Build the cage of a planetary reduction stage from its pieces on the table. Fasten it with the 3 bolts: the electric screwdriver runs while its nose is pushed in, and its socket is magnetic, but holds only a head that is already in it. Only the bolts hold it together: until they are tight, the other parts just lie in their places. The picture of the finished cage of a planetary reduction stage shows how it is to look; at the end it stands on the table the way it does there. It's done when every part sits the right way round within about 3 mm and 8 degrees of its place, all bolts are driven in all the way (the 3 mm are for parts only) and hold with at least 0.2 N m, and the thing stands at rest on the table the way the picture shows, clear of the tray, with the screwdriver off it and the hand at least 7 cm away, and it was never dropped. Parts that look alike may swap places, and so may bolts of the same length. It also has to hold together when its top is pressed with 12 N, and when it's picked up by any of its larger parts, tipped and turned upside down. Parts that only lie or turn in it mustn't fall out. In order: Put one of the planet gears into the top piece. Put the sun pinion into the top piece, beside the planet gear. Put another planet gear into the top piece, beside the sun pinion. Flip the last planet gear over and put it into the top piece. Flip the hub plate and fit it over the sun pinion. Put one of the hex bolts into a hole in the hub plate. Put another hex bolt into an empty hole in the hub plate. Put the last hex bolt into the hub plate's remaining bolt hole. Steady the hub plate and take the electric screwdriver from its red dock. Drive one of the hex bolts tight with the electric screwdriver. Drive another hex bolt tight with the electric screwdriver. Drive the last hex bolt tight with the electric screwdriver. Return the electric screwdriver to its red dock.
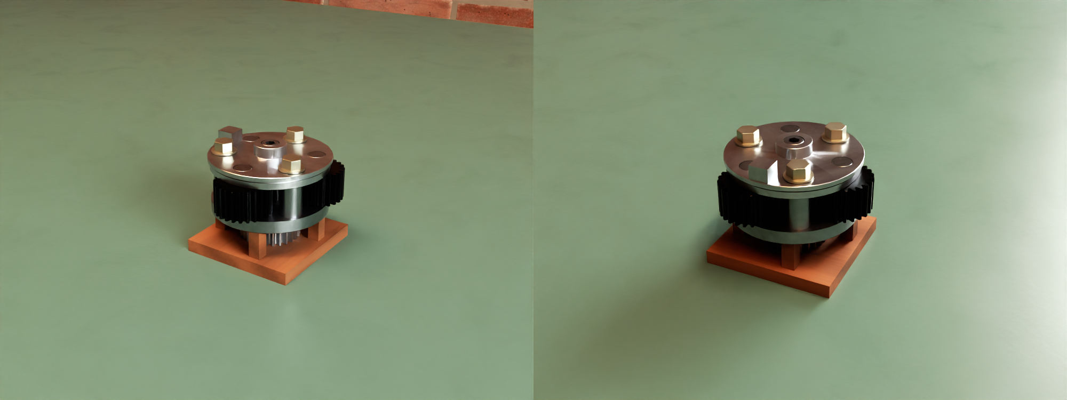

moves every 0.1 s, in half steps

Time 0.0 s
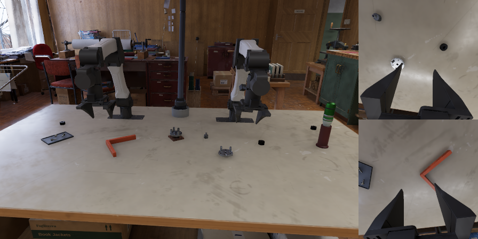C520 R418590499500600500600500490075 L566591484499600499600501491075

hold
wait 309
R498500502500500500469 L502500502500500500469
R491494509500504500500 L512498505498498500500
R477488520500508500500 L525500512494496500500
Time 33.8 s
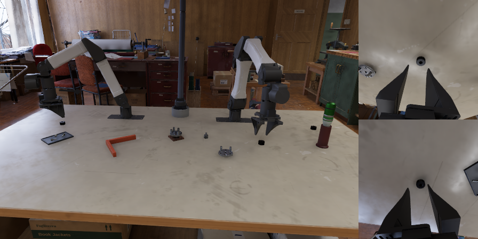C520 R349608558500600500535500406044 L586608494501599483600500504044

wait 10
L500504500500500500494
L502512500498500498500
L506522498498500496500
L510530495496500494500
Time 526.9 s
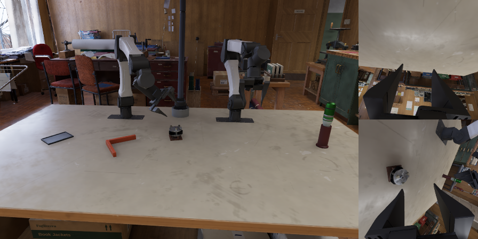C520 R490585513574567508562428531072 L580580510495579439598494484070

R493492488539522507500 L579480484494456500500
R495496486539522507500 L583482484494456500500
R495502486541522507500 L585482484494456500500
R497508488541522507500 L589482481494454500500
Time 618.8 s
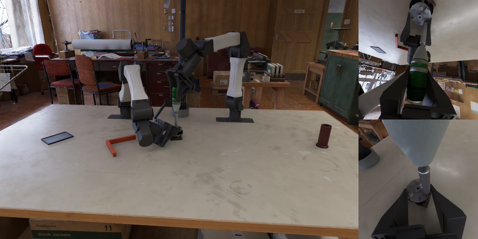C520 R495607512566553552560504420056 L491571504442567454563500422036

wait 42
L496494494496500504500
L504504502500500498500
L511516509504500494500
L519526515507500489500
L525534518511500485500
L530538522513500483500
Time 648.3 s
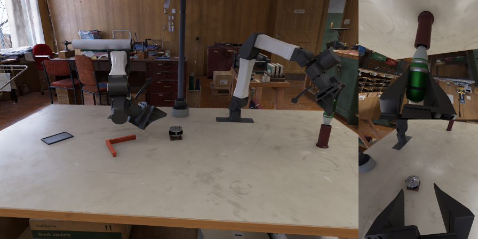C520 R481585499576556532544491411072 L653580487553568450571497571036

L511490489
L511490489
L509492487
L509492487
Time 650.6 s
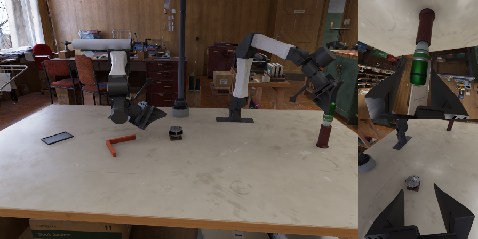C520 R481585499576556532544491411072 L651576488555564447571497570066

L468456530
L474464526
L481474517
L491486511
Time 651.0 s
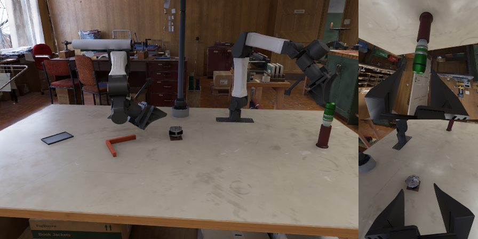C520 R481585499576556532544491411072 L646570492555565447571497570066

hold
hold
hold
hold
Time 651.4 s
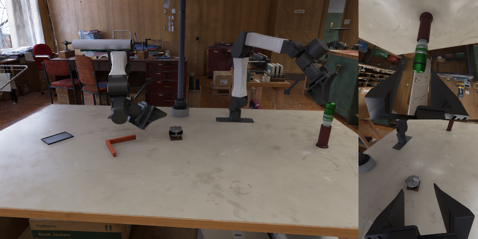C520 R481585499576556532544491411072 L646570492555565447571497570066

hold
hold
hold
hold
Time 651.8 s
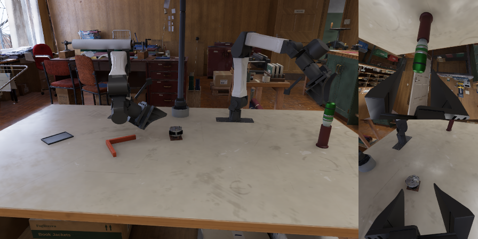C520 R481585499576556532544491411072 L646570492555565447571497570066

done
